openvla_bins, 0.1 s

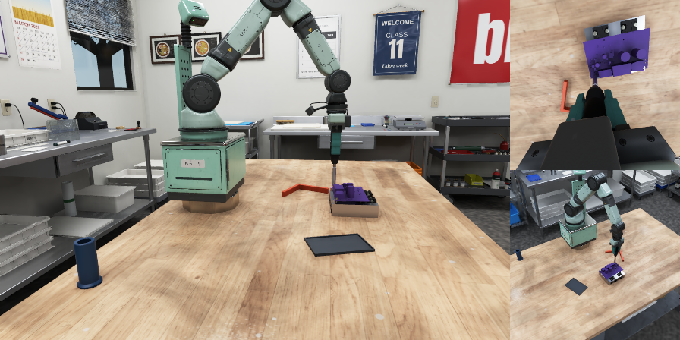R 272 -68 1138, 2 98 22, -16 22 -96, 33. Camera 372, -2 -98 -22

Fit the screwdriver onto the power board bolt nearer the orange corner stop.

128 127 128 128 128 128 0
